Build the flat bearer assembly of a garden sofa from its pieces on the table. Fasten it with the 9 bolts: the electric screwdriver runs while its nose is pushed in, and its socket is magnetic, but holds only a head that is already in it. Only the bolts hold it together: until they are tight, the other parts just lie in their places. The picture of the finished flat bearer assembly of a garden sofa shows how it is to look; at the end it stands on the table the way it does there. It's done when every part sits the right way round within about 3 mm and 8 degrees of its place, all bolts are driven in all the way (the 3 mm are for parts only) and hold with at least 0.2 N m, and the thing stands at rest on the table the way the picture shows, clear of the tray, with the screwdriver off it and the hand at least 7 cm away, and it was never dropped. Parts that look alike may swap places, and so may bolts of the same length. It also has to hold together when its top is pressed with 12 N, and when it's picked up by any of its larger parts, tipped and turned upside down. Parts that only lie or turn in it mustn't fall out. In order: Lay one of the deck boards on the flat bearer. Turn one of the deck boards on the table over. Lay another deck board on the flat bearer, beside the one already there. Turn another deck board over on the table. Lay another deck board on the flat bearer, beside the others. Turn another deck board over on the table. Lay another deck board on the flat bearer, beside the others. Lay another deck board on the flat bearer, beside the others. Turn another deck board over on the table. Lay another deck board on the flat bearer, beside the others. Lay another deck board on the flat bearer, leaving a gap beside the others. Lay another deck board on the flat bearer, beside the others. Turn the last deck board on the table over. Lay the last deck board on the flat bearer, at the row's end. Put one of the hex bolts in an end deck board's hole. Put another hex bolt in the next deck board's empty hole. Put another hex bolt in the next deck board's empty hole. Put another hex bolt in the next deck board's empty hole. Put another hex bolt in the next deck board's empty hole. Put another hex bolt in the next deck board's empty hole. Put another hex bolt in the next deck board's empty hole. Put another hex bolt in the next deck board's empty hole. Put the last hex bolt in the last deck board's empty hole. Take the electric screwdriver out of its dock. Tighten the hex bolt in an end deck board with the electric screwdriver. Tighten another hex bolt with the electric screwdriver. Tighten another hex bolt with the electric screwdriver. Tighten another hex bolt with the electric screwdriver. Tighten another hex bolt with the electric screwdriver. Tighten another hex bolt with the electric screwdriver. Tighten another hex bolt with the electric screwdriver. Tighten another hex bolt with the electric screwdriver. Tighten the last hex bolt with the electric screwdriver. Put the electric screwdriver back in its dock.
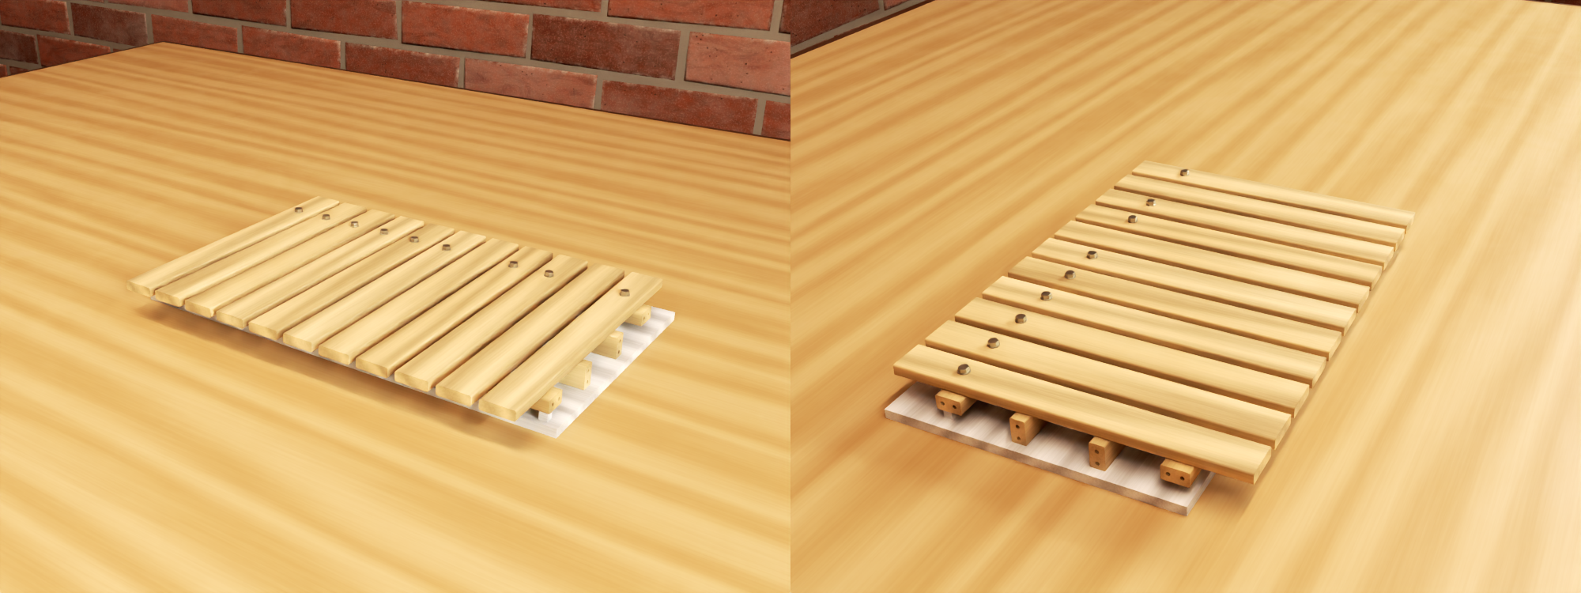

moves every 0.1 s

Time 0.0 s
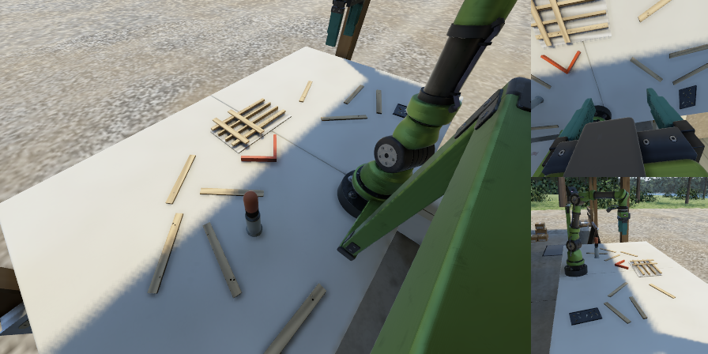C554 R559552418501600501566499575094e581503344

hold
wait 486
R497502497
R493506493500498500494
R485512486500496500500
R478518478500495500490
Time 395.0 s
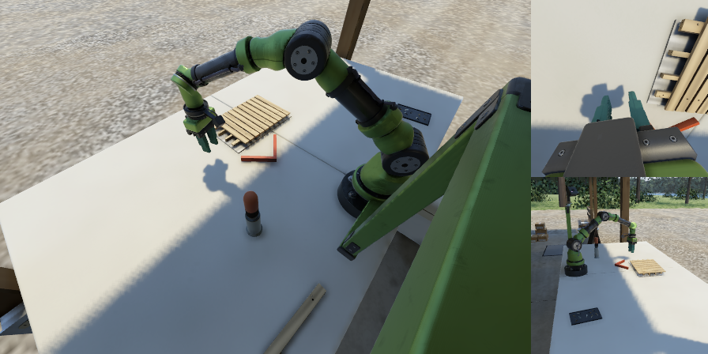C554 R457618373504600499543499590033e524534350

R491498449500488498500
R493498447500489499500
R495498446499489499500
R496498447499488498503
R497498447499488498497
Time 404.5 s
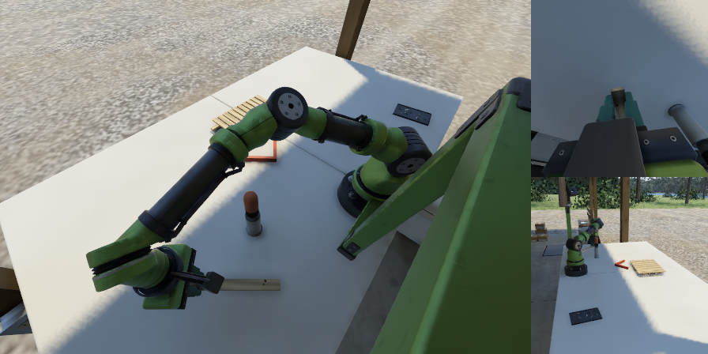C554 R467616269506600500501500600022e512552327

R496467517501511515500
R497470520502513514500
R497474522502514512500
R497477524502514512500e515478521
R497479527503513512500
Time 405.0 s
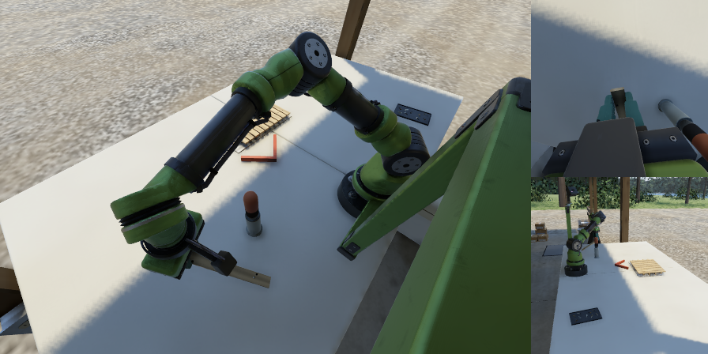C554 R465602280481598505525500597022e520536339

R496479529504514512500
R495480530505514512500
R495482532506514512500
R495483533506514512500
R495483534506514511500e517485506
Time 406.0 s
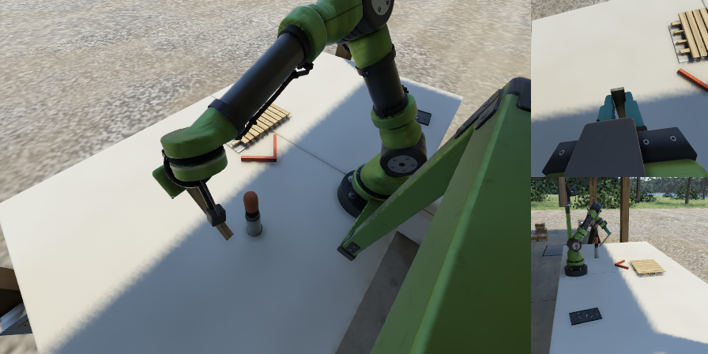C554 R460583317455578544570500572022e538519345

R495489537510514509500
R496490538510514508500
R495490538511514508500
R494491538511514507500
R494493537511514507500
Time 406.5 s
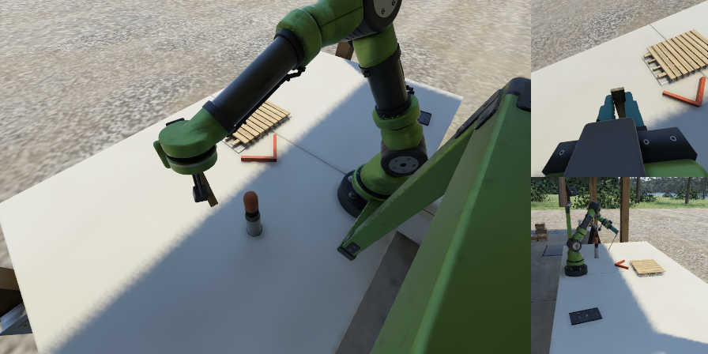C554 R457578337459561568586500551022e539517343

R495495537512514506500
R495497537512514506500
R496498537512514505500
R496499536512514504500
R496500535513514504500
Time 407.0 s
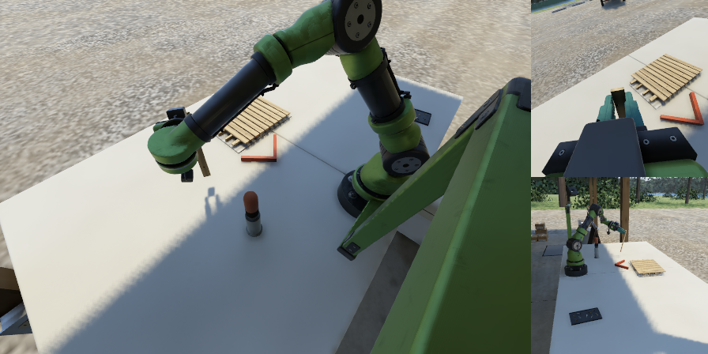C554 R455577355473542587596500530022e533522339

R496501533513514503500e480519496
R497502532513514502500
R497504531513514501500
R497506529513513501500
R497510527513513500500
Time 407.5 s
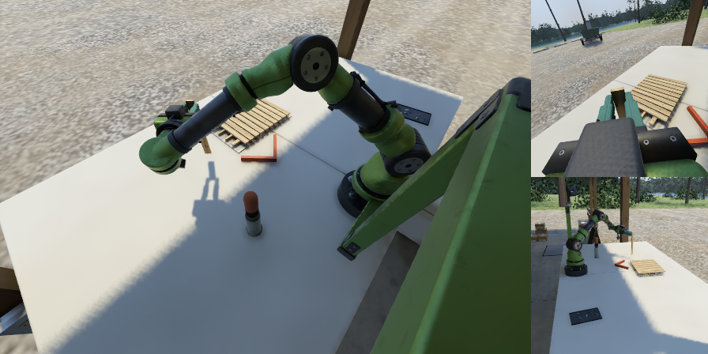C554 R453578372496519598600500504022e522534336

R498515524513514500500
R498519519512513499500
R498520511508511499500
R496518497499508500500
R495514483491504502500
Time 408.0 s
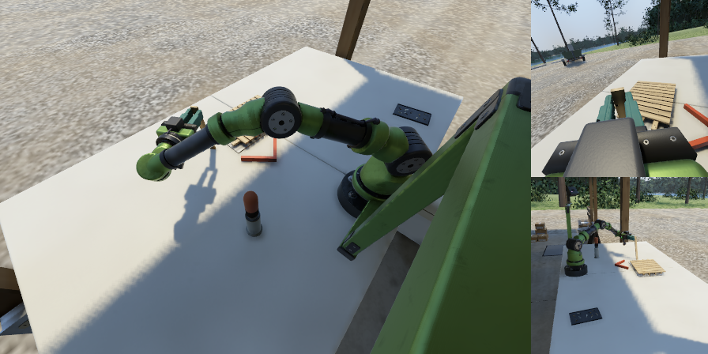C554 R451588378519506598598500481022e511553331

R494510473485501503500
R494512468482500503500
R494514467480500504500
R494515468480500504500
R494516470480500504500
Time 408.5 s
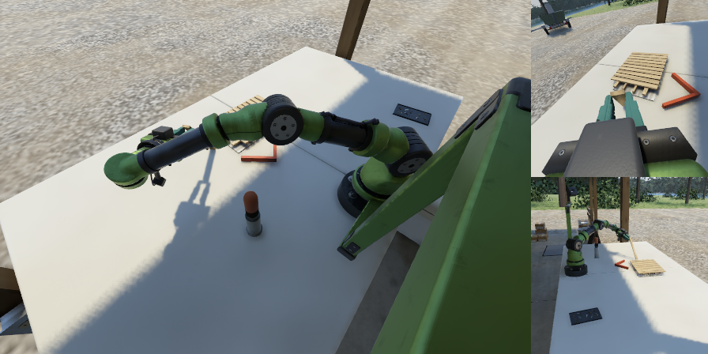C554 R448593364518535592598501480022e511554327

R494516472480500504500
R495517473480500504500
R495517474480500504500
R495517476481500504500
R495518478481500504500e500499514
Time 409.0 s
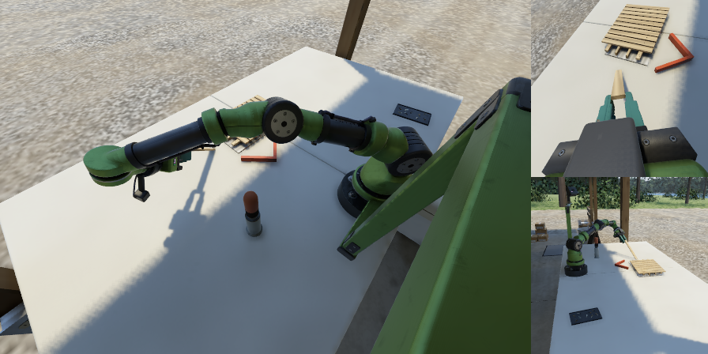C554 R445602349515565574598500480022e511555328

R494520480480500505500
R495521482480500505500
R496522484481500504500
R496523486481499504500
R496525487480500504500
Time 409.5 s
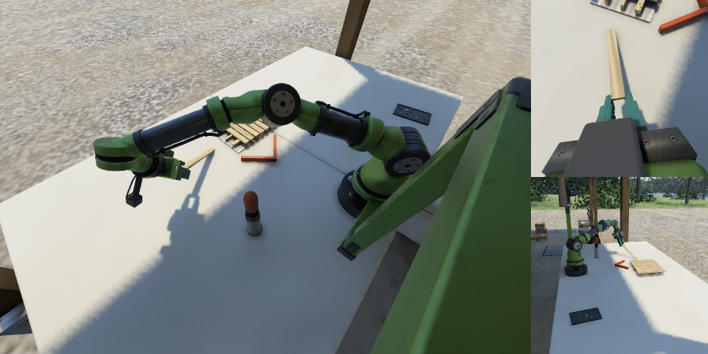C554 R443614339509589544598500480022e511555338

R497526489480500504500
R498526491481500504500
R498527493481500505500e505512537
R499529494481500504500
R499527495483500504500
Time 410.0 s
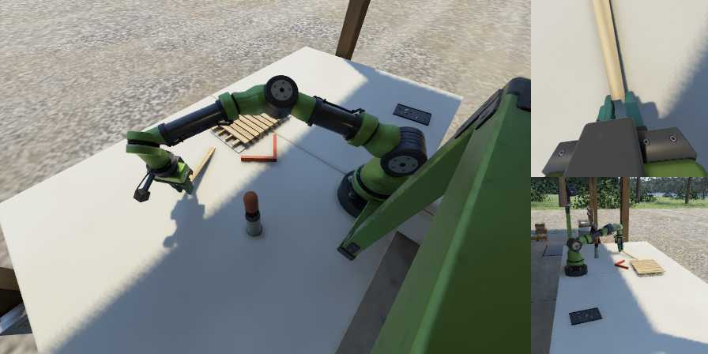C554 R442629335502599511598500480022e513560354

R499520497488500503500
R500512499492500502500
hold
R500501500
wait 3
R500501500500500500514
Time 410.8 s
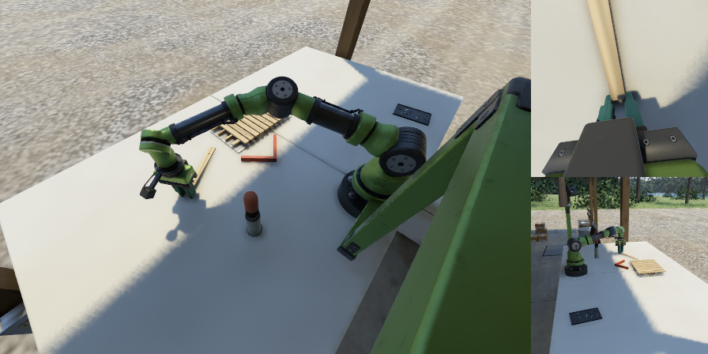C554 R442633334500600501598501480022e514564361

R500501500500500500510
R500500500
hold
hold
hold
hold
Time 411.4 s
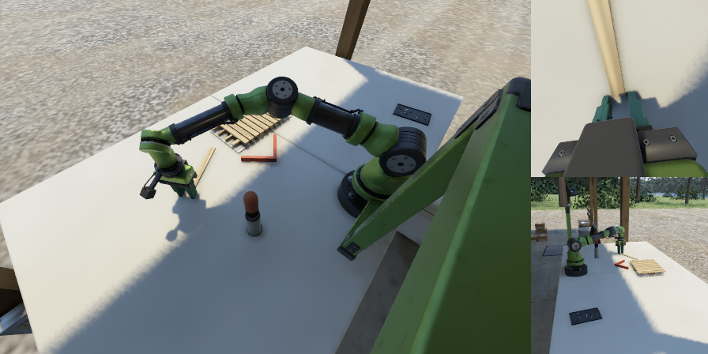C554 R442633334500600501598501480032e514564361

R500497503
R501492506
R503488515500500500505
R505486523500500500504
R507486533e512492520
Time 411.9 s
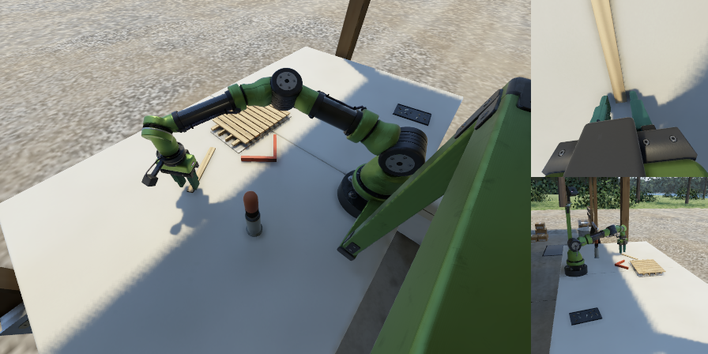C554 R443628342500600501598501480037e517561364

R509487539
R509488540
R508490536
R506492527
R504495517500500500505
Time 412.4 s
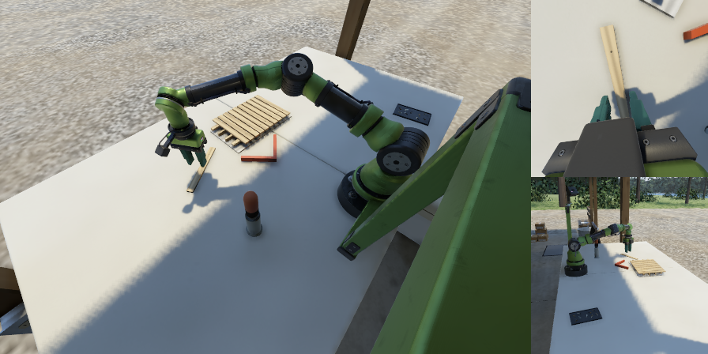C554 R447622360499600501598501480036e523557374

R502498508
R501499503
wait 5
R500500500500500500503
hold
hold
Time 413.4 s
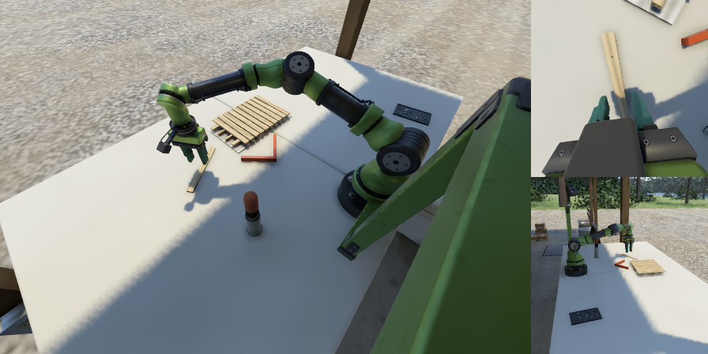C554 R448622361500600501598501480041e524556375

hold
R500500500500500500503
R500500500500500500494
hold
hold
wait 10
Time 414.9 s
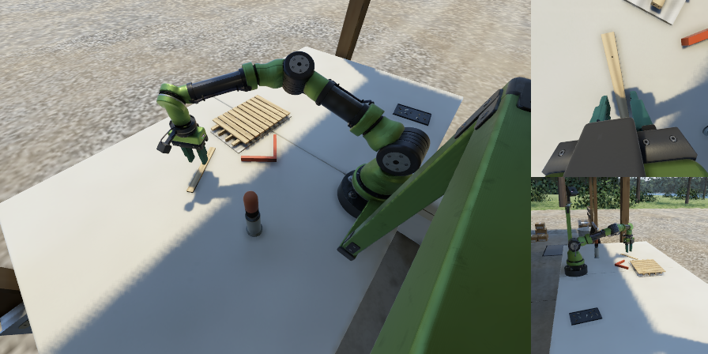C554 R448622361500600501598501480038e524556375

R499502500
R499505500
R500510500500500500497
R501516501500500500507e499511504
R501519502
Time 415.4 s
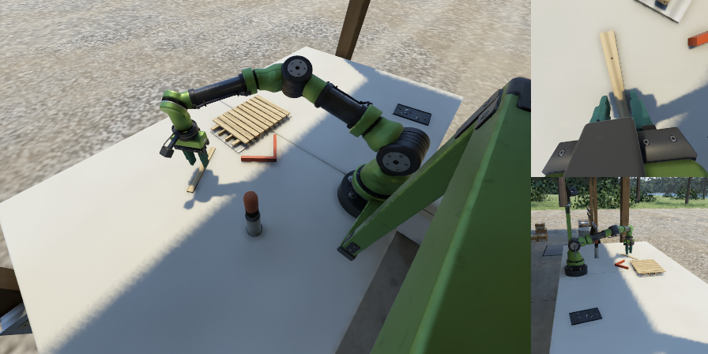C554 R448627361500600501598501480035e524559375

R500518501
R500515501
R500509501
R500504501
R500501500
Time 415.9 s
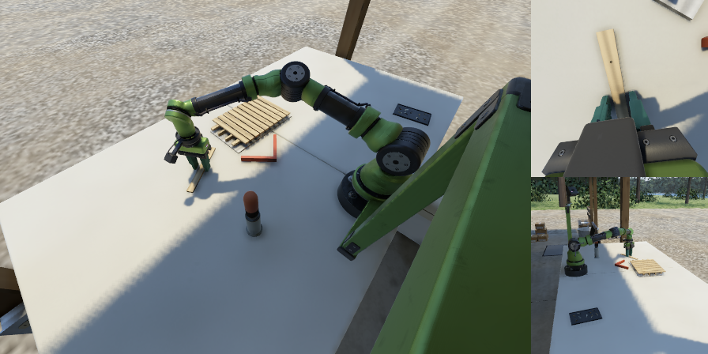C554 R447633362499600501598501480035e523562376

R500501500500500500503
R500500500
R500500500500500500496
hold
hold
R500500500500500500506
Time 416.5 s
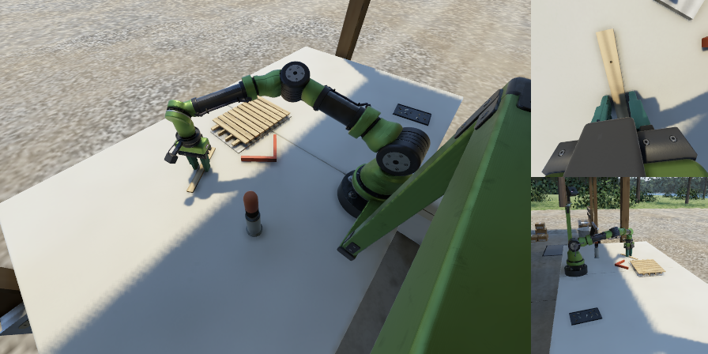C554 R448633362499600501598501480034e523562376

hold
hold
hold
R500500500500500500479
hold
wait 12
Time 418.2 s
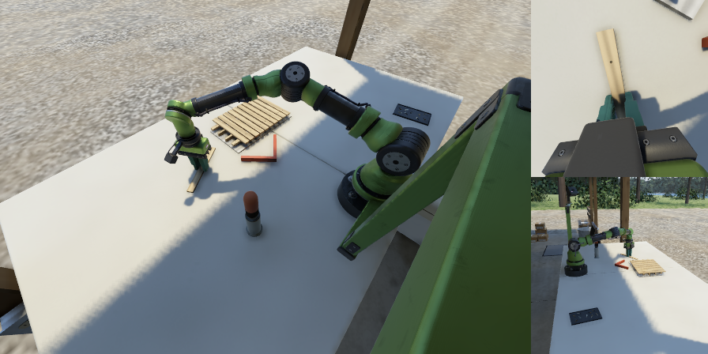C554 R448633362499600501598501480022e523562376

R500498500
R500493500
R502488500500502500500
R506483501500505500500
R510481503500509500500
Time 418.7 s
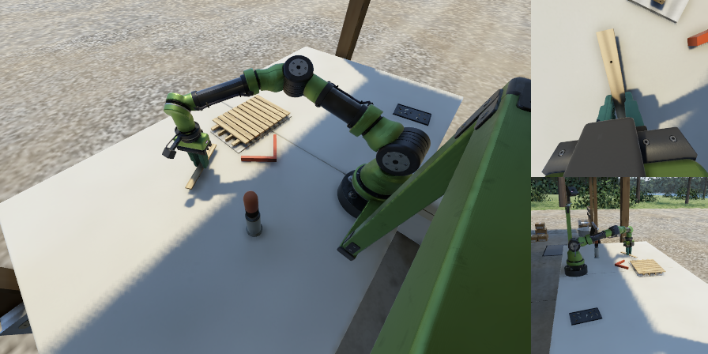C554 R449627362499600501597501475022e525559377

R515483505500514500500e514488512
R519486505500517500500
R520489506500519499500
R519490506500519499500
R518493507500519500500
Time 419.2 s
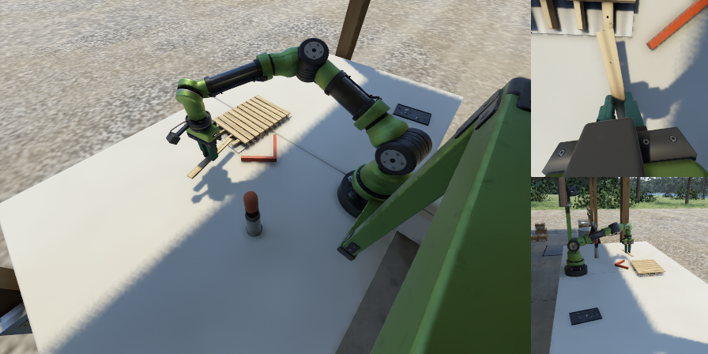C554 R458621365500600501586501448022e533552383

R516494507500519500500e516495512
R515494508500520500500
R514494509500520499500
R513495510500519499500
R513496509499519500500
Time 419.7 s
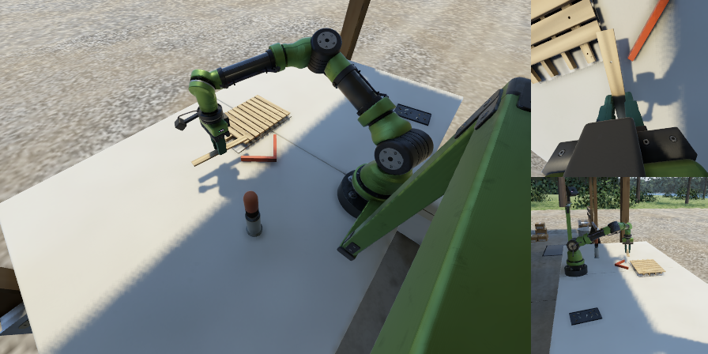C554 R466618370500600501559501419022e541549388

R511496510500519500500
R510496511500519500500e511498507
R508497512500519500500
R507498513500519500500
R505498513500519500500
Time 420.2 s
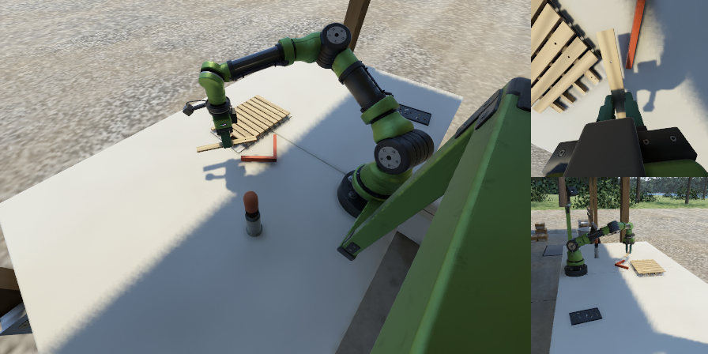C554 R471616376500600501526501404022e547547391

R503498514500520500500
R501499515500519500500
R500500516500519500500e502504503
R498500517500519500500
R497500516500518500500
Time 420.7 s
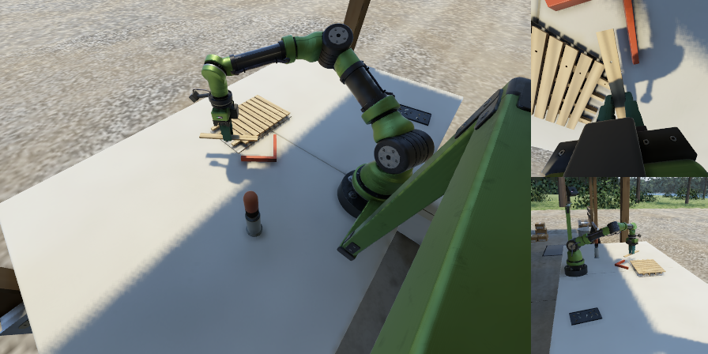C554 R471615385500600501491501400022e548548393

R497501513501515500500
R497501510501511500500e497510503
R496500508500510500500e498534513
R495501511500513500500e496555517
R493502517500517500500e492555511
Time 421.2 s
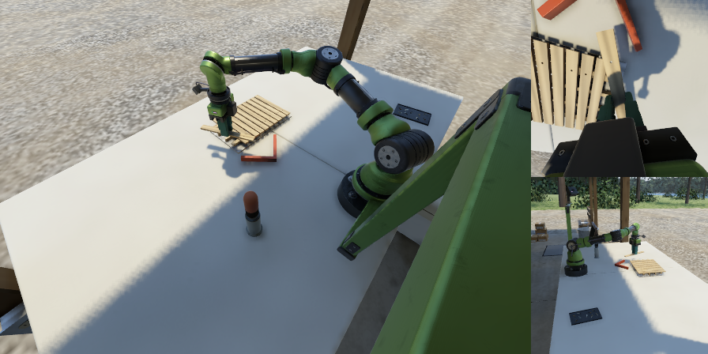C554 R469616391500600501467501406022e547561397

R491503519500519500500e488544502
R490504519500520500500e486534496
R490506519501519500500e486528494
R490508518501518500500e486523492
R493510515501515500500
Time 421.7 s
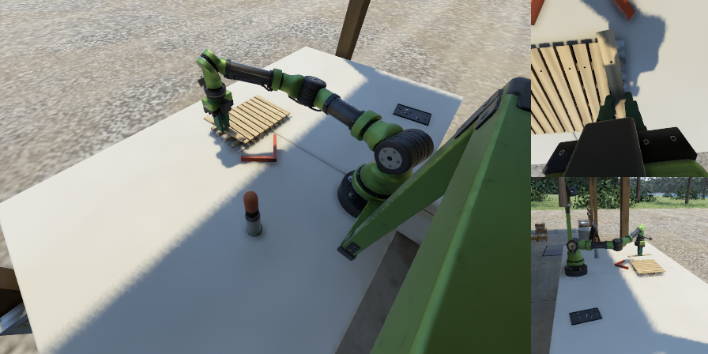C554 R464619401500600500436500423022e540579396

R496512511500511500500
R497511506500506500500
R498509502
R499505500
hold
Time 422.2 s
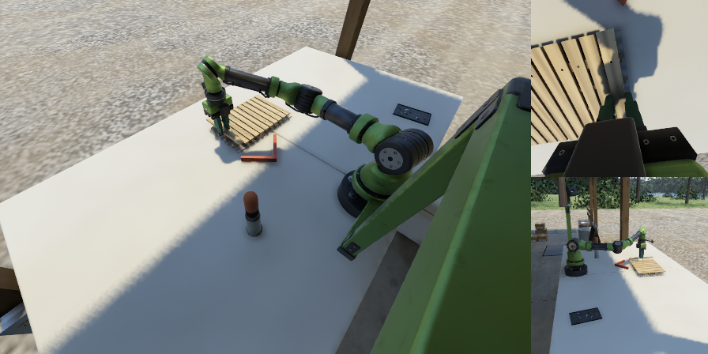C554 R463623403500600500430500428022e538584394

hold
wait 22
R500501500
R501503500
R501505499
R501507499
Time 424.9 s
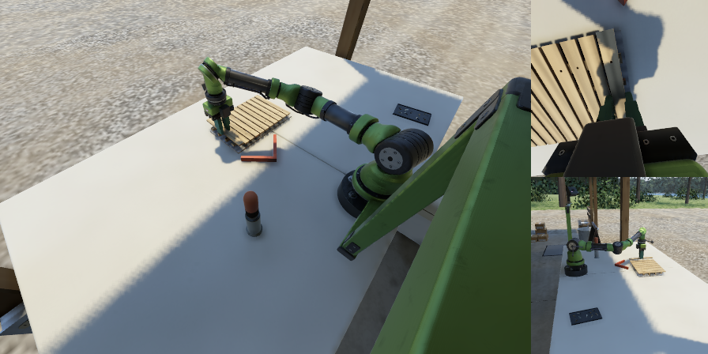C554 R463625402500600500430500428022e539585394

R500506500
R500504500
R500502500
hold
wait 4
R500500500500500500514
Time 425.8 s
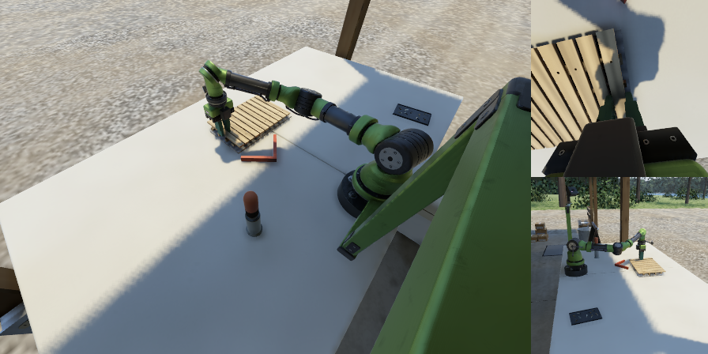C554 R463626403500600500430500428022e539587394

R500500500500500500507
hold
hold
hold
hold
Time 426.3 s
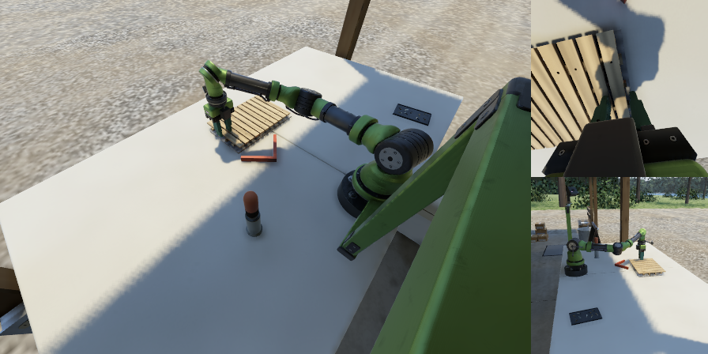C554 R463626403500600500430500428036e539587394

hold
hold
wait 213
R500499500
R500494500
R500488500
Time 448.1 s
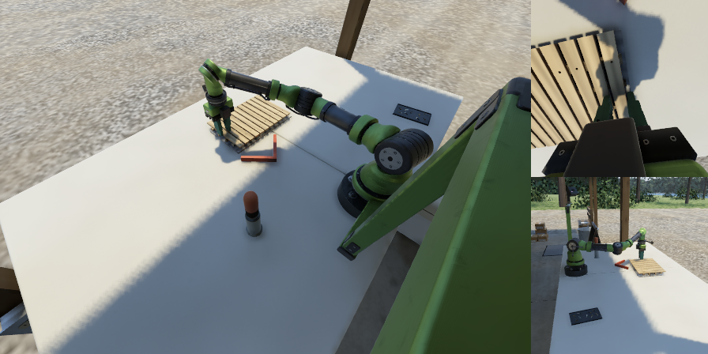C554 R463626403500600500430500428029e539587394

R499485500
R499486501
R500491501
hold
hold
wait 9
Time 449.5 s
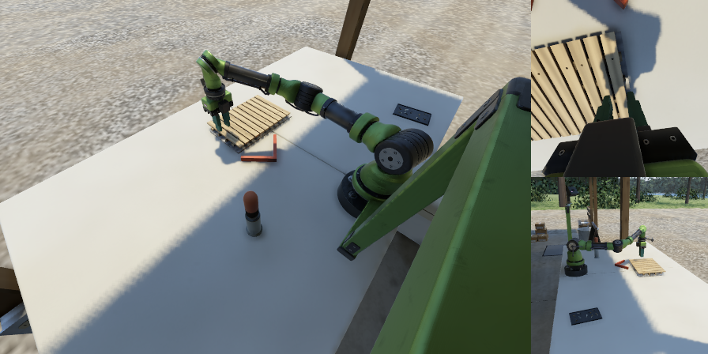C554 R463620403500600500430500428029e538583394

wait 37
R501499500500498500500
R503498501500495500500
R506497502500491500500
R509496502500488500503e512491508
R512495503500485500500
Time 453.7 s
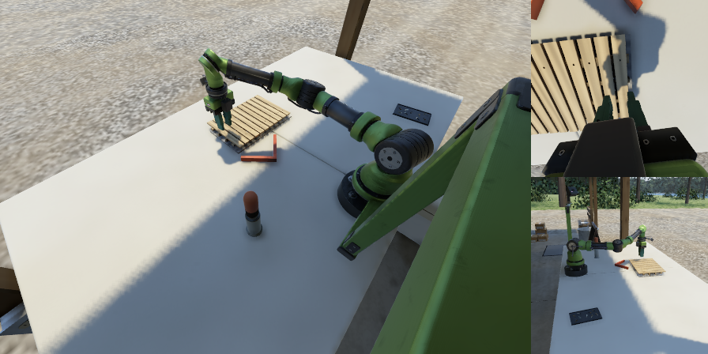C554 R465619403500600501439501420029e541581396

R513494504500483500500
R513494504500482500500
R513494504500481500503
R513493504500481500495
R513493505500482500494
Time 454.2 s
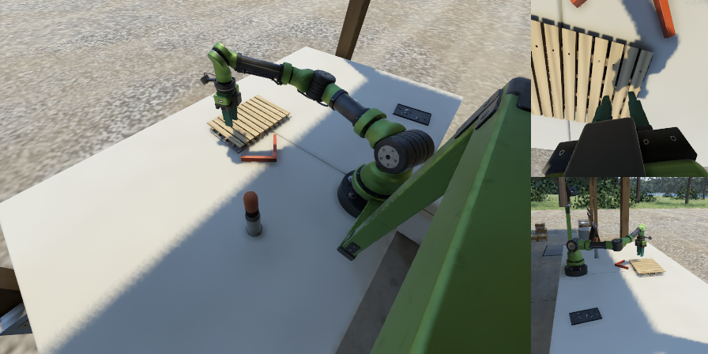C554 R472616405500600501469501405032e548577401

R513493504500482500500
R513493504500482500500
R513493504500482500500
R513493504500482499500
R512493504500483499500e511495504
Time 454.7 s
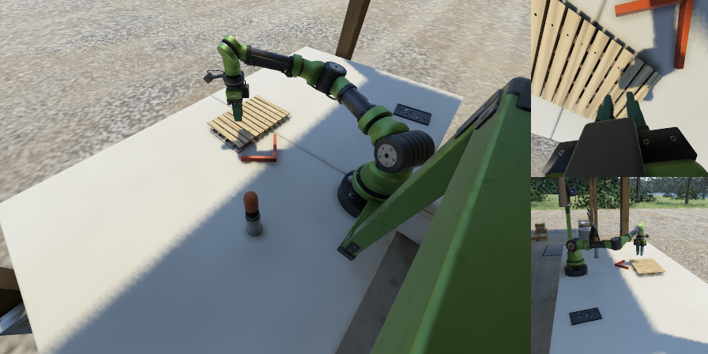C554 R479612408500600501503501400026e556572404

R511494504500484500500
R509496503499488500503
R506498502500492500500
R503499501500496500500
R501499500500498500496
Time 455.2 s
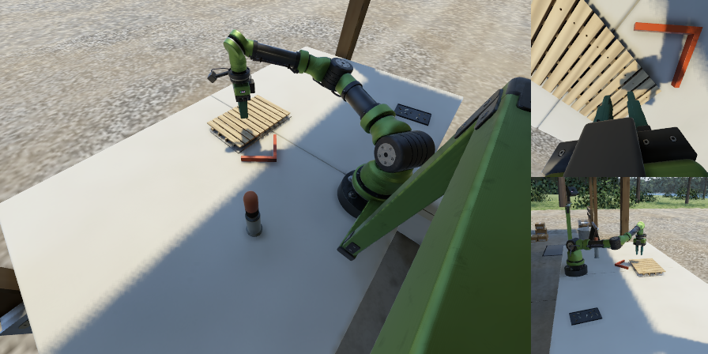C554 R483610409500600501522501403029e560571405

hold
hold
R500500500500501500506
hold
hold
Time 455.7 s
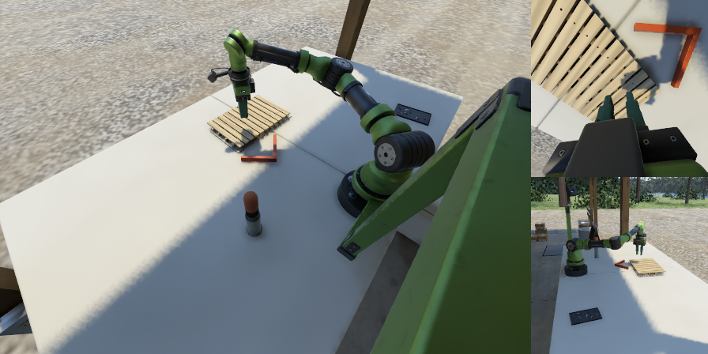C554 R484610409500600501522501403025e560570405

hold
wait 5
Re502487499
Re504476497
R500500500500500500500e504472496
Re503472494
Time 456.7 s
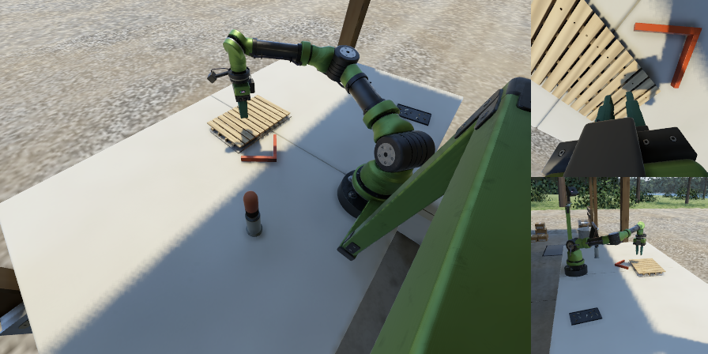C554 R483610409500600501523501403025e561563404

Re502471492
Re501471490
Re499472489
Re497472487
Re496473485
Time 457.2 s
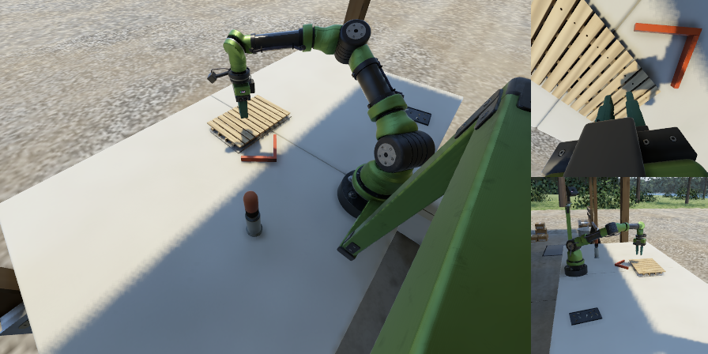C554 R483610409500600501523501403025e561547398

Re494474483
Re493475482
Re491477481
R500500500e490479480
Re489481479
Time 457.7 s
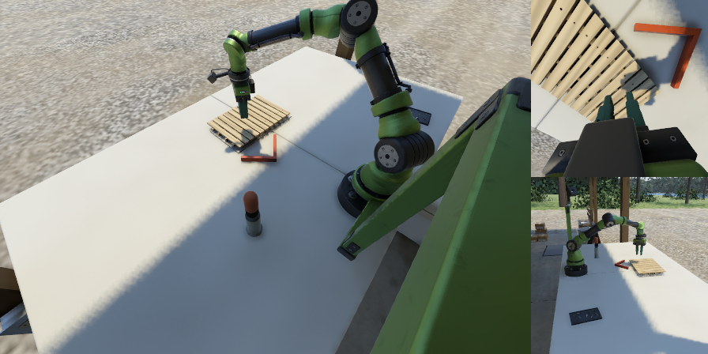C554 R484610409500600501523501403025e557534389

Re488483479
Re488485479
Re487487479
Re487489479
Re486491479
